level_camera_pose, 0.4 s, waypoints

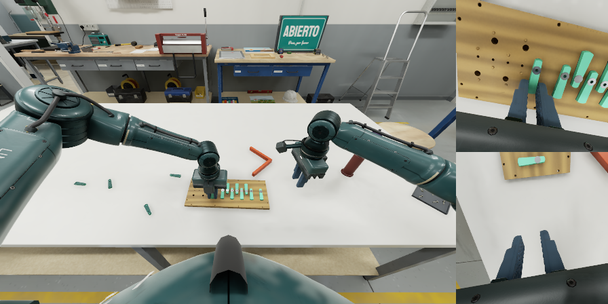R 232 416 325, 0 100 0, -9 0 100, 24. L -58 514 331, 1 100 0, 100 -1 -5, 12. Base. Head 0 42. Camera 539, 0 67 74, 100 0 0
R558604331500600500491500600024 L485628333501600500600499495012 B500500500 E500500

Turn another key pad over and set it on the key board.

L485629333501600501600500496027
